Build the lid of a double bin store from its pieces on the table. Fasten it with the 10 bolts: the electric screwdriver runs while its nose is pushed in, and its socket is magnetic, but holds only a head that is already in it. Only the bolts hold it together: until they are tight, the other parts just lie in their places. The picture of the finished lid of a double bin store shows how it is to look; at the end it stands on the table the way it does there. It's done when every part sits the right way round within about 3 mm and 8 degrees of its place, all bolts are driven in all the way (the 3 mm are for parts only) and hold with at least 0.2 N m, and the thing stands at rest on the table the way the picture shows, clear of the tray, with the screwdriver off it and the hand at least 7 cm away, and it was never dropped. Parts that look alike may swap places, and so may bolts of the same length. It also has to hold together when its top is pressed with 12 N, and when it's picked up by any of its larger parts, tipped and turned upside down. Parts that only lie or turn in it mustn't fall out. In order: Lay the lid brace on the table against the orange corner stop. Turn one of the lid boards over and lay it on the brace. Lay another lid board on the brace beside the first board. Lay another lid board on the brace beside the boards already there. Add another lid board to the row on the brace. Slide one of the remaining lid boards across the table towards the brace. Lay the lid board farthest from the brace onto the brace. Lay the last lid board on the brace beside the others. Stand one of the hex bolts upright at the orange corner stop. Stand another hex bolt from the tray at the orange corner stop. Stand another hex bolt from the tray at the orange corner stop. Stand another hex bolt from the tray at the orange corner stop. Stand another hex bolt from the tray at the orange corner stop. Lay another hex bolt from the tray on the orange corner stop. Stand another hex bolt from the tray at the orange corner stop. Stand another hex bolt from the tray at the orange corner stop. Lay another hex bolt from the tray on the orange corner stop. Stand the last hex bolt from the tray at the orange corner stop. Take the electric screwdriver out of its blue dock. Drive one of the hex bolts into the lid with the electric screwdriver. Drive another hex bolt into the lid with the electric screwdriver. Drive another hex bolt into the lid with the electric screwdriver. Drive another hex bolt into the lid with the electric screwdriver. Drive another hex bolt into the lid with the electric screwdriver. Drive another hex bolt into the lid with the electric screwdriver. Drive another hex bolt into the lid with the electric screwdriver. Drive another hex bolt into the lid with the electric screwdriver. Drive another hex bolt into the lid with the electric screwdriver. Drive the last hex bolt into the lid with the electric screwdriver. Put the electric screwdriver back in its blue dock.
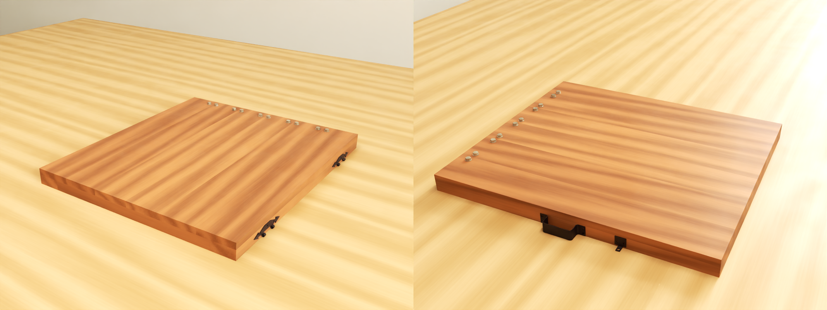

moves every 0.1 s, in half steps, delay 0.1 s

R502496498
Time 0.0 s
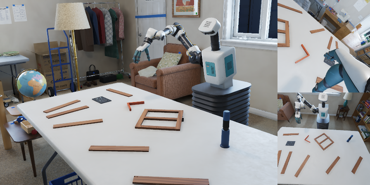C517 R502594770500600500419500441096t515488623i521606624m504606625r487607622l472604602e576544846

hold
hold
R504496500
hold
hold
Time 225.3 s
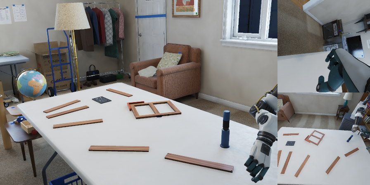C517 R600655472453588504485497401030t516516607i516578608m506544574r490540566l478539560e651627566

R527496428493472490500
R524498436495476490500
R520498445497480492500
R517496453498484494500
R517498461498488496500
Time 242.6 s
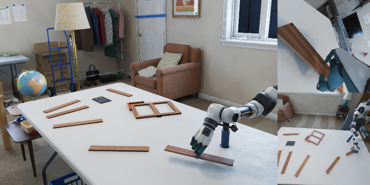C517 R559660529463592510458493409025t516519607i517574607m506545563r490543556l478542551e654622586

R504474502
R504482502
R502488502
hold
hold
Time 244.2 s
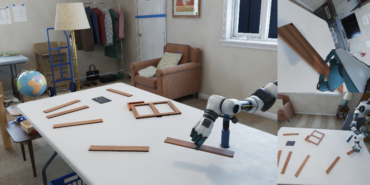C517 R559648529463592510458493409025t516519607i517574607m506545563r490543556l478542551e654611586

R504440500e507410486
R504448502e507416489
R506460502e507428491
R506474504e508446493
hold
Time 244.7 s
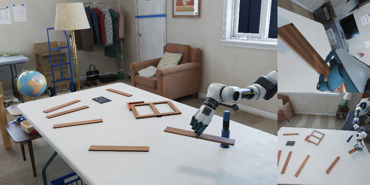C517 R558635529463593510459493409025t516519607i517574607m506545563r490543556l478542551e656596584

R504498502
hold
hold
hold
hold
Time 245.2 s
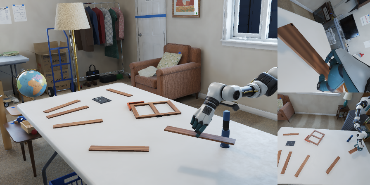C517 R559636529463592510459493409025t516519607i517574607m506545563r490543556l478542551e656595583

hold
hold
hold
B498498499
B495494498
R504494504500500500500 B493491498
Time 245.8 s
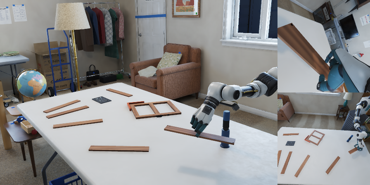C517 R558636530463592510458493409025t516519607i517574607m506545563r490543556l478542551e655595585

B490488497
B487485496
B485482495
B483479494
R504494500 B480476493
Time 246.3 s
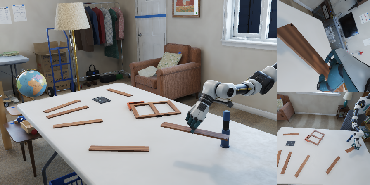C517 R554636543463592511457493410025t516519607i517574607m506545563r490543556l478542551e651595597

B478474493
B476471492
B474469491
B473468491
B472467491
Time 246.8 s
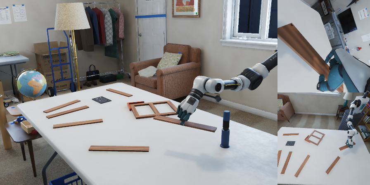C517 R545636567464592512454493411025t516519607i517574607m506545563r490543556l478542551e644595619

B470464490
B469463490
B469463490
B469463489
B469463489
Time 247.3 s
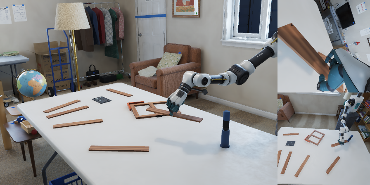C517 R536636599464592513451493413025t516519607i517574607m506545563r490543556l478542551e637595648

B468462490
B468463490
B470464490
B471465490
B472466490
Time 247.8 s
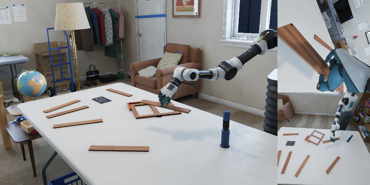C517 R528635632464592514448493415025t516519607i517574607m506545563r490543556l478542551e630595676

B473468491
B474470492
B476472492
B478473492
B480476493
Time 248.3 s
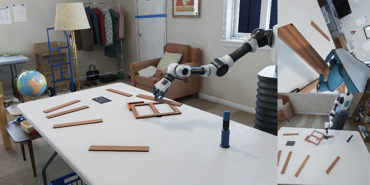C517 R522635659465592515445493417025t516519607i517574607m506545563r490543556l478542551e626595700

B482479494
B485481495
B487484496
B490488497
B492491498
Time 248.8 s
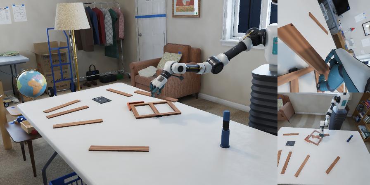C517 R518636676465592516444493418025t516519607i517574607m506545563r490543556l478542551e623595714

B495495498
hold
hold
hold
hold
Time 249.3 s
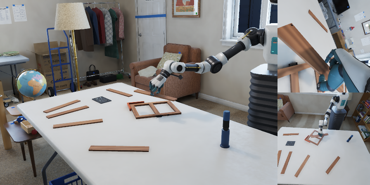C517 R518635680465592516443493418025t516519607i517574607m506545563r490543556l478542551e623595716

hold
hold
hold
hold
hold
hold
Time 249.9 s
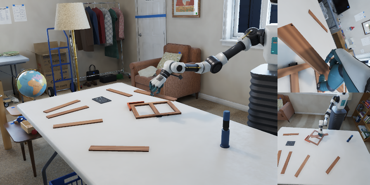C517 R518636680465592516443493418025t516519607i517574607m506545563r490543556l478542551e623595716

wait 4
R506496500
R518500495500502500500
R533506490500506500500
R549514483502514502500
R561520478502522504500
R572530471502528502500
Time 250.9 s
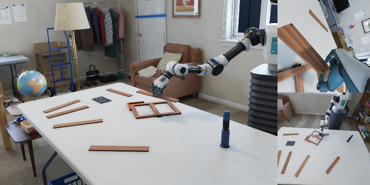C517 R524638677466592519438493422025t516519607i517574607m506545563r490543556l478542551e629604718

R580540467504534502500
R578546467504534504500
R572548469504532504500
R563548476504528502500
R553548480504522502500
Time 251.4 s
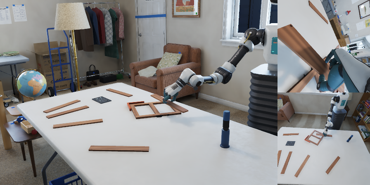C517 R543649670470591530419493442025t516519607i517574607m506545563r490543556l478542551e644617712

R541548485502516500500
R531544490502512500500
R522536493
R516532495500504502500
R508526497
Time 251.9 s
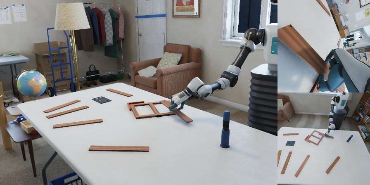C517 R551661667474590535413494451025t516519607i517574607m506545563r490543556l478542551e650620709

R506520498500500500500
hold
R502500500
hold
hold
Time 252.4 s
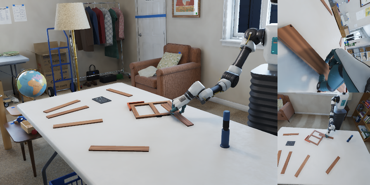C517 R551665667474590535413494451025t516519607i517574607m506545563r490543556l478542551e650620708

hold
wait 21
R504498504496500498500
R505500508492500499500
R505504510488502497500
R505508510488502497500
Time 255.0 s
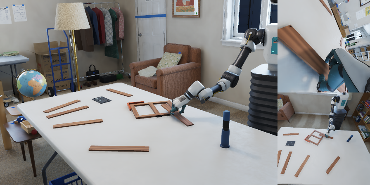C517 R552666668475592531413493452025t516519607i517574607m506545563r490543556l478542551e650621711

R503508508492500499500
R502510506
R502506502498500500500
hold
hold
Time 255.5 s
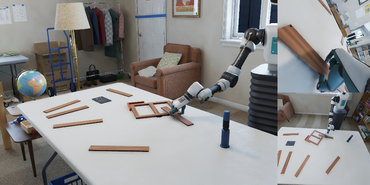C517 R552668669476593527412491453025t515520607i517574607m506545563r490543556l478542551e650621712

hold
Rt501511497
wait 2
Rt501510498i501490497
Rt500504499i500496499
Rt500499500i500501500
Rt499497501i500503500
Ri500503500
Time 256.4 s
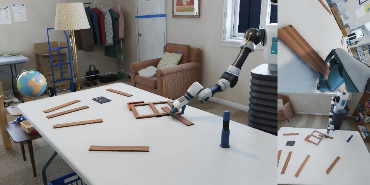C517 R552669669476593527412492453027t515519607i517575608m506545563r490543556l478542551e650621712

Rt500497501
Rt501499500i500502500m500500501r500500501l500500501
Rm500499505r500500503l500500503
Rt501500500m500498507r500499504l500499503
Ri499500500m500498507r500498507l501498505
Rt500499500m500500506l500499503
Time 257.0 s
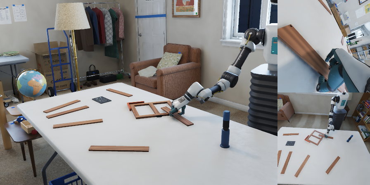C517 R552669669476593527412492453030t516516607i517578608m506544568r490542559l478541554e650621712

R502494500m500500505r500500503
R504490500r500500502l500500502
R504486500r500499502l501499503
R502482500
R502478500
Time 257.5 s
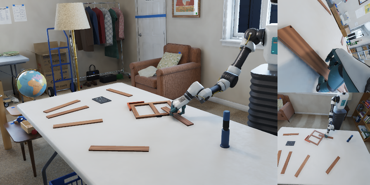C517 R552667669476593527412492453031t516515607i516578608m506543574r490540565l479539558e650621713

R502474498
R504472500
R502468500
R502476500
hold
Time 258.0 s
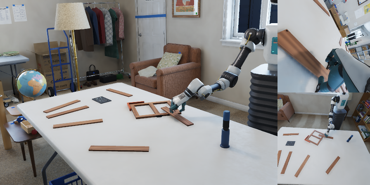C517 R552661669476593527412491453031t516515607i516578608m506543574r490540566l479539559e650621713

hold
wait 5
Rt501499502i500502504
Rt502494510i499509512
Rt503484515i499520516
Rt497477513i500520512
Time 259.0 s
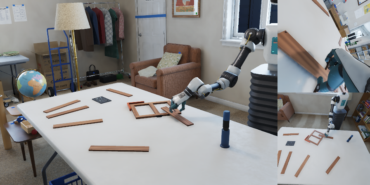C517 R552661669476593527412491453042t518509617i515589620m506543574r490540566l479539559e650621713

Rt500480506i501516504
Rt499488501i501508500
Rt499495499
hold
Rt499499500
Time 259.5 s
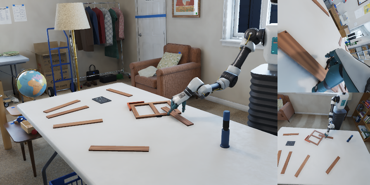C517 R552661669476593527412491453071t515489623i515605624m506543574r490540566l479539559e650621713

Rt500499500
hold
hold
R500490506
R495482516498500498500
R486476531496500496500
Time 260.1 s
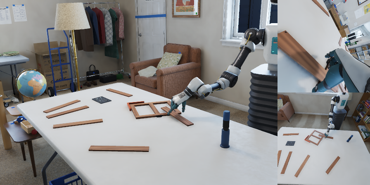C517 R552661669476593527412492453071t515488623i515605624m506543574r490540566l479539559e649621714

R477472548489500493500
R472474560485500489500t500516501i500490501
R469476570481500485500t500517501i500488501
R469478570479500485500t500515501i500487501
R472480566479500485500i500488500
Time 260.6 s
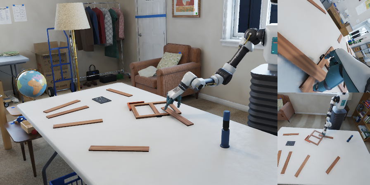C517 R545656682485598516412494454052t515502624i516594625m506543574r490540566l479539559e640616730

R476482558481502487500t500506500i500494500
R479486551483502489500i500495500
R481490545487500491500t500505500i500498500
R483492539489500493500t500510500i500491500m500500498r500501499l500500499
R488494529492500495500t501517499i501484499m500500497r500500497l500500497
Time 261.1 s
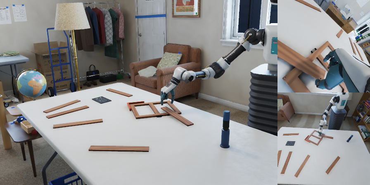C517 R539653695495600502411497454039t515510624i516585625m506543574r490540566l479539559e634609743

R493498518t500498500i500501500m500500501r500500501l500500501
R497500512498500498500m500500502
Ri499510500r500500502l500500502
hold
hold
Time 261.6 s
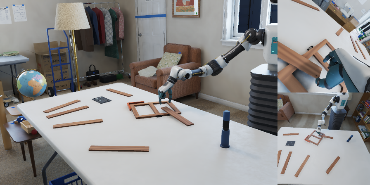C517 R537654699498600499411497455039t515510624i515584625m506543574r490540566l479539560e633607745

hold
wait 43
R502506500
R500520500
R500530500
R500530500
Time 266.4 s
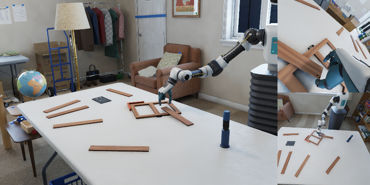C517 R537658699498600499411498455040t515509624i515585625m506543574r490540566l479539560e633608743

R502528500
R504524500
R504516500
R504510500
hold
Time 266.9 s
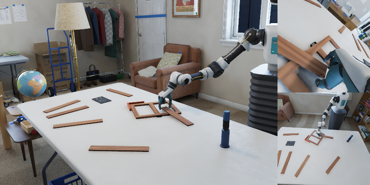C517 R537664699498600499411498455040t515509624i515585625m506543574r490540566l479539560e634609740

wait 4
R502496500
hold
hold
Rt500506500i500494500
hold
hold
Rt500501500
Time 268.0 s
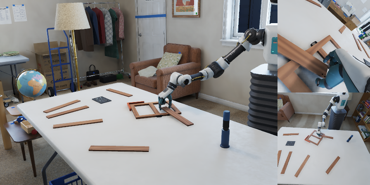C517 R537664699498600499411497455032t515514624i515579625m506543574r490540566l479539560e634609740

Rt500506500i500494500m500500498r500500499l500500499
Rt500511499i501489499m500500497r500500497l501500497
Rt501515498i502486498m500500497
Rt500498500i500502500m500500502r500500501l500500501
Rt500503500i500496500m500500502
Rt500509499i500491499m500500499r500501500l500501500
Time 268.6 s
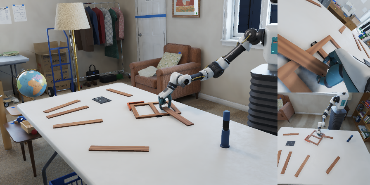C517 R537664699498600499411497455026t515518624i516575625m506543573r490540564l479539558e634609740

Rt501515497i501485497m500500497r500500497l501500497
Rm500500497l501500497
Rt501515497i502485497m500500497r500500497l500500498
Rm500500497r500500497l500500498
Rm500500497l500500498
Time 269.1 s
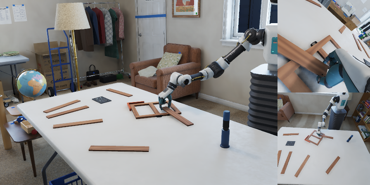C517 R537664699498600499411497455024t515519624i515574625m506544569r491540561l479539555e634609740

Rm500500497r500500497l500501498
Rm500500497l500501498
Rm500500497r499501497l500501498
Rm500500497l500501498
Rm500501498
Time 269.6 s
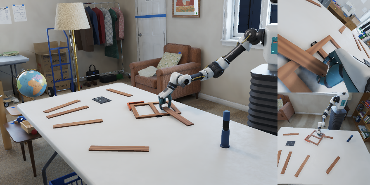C517 R537664699498600499411497455024t515519624i516574625m506544565r490541558l479540552e634609740

Rr500501499l500501499
Rm500501499
R504490500r500502499
R504478498
R504462496500498500500
R506446496
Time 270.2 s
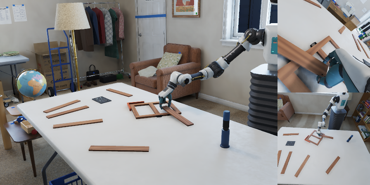C517 R537661698498600499411497454025t515519624i516574625m506545563r490543556l478542551e634609741

R508434493
R511424487
R513418481
R515414477
R514416473500500500500
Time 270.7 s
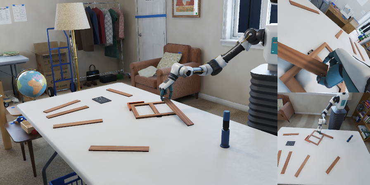C517 R539643695497600499411497454025t515519624i516574625m506545563r490543556l478542551e632605746

R518418469
R520420465
R523424458
R527428454
R529430452
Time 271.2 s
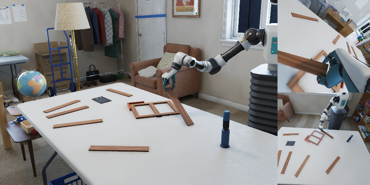C517 R544625685497600499411497454025t515519624i516574625m506545563r490543556l478542551e629603741

R529430450
R528434446
R530438442
R534444438t502515497
R536448437
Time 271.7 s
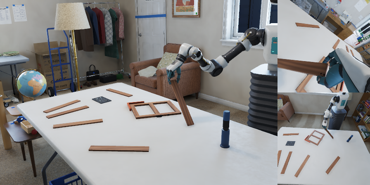C517 R551608670497600499411497454025t515519624i516574625m506545563r490543556l478542551e628604724

R536454435
R534458434
R538462431
R539466429
R539470429
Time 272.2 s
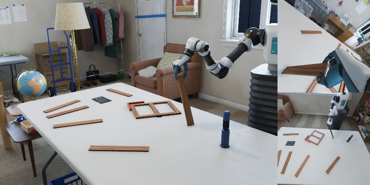C517 R559600655498600499411497454025t515519624i516574625m506545563r490543556l478542551e632602703

R538474431
R538480437
R534486444
R531490450
R525494456
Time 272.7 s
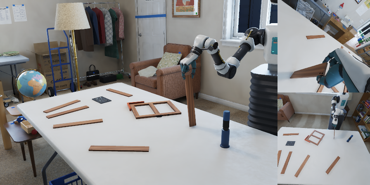C517 R568597639498600499411498454025t516519624i516574625m506545563r490543556l478542551e639599687

R522496462
R514494473
R502486494
R487476511500498500500
R474476524500494500500
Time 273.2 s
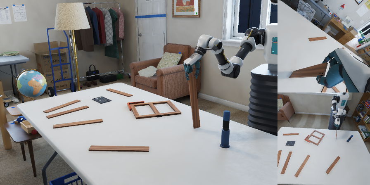C517 R569595635498600499411497454025t516519624i516574625m506545563r490543556l478542551e641597683

R466480526498490500500
R462486529498488500500
R462488531500488502500
R462490531500486502500
R462490531500486500500
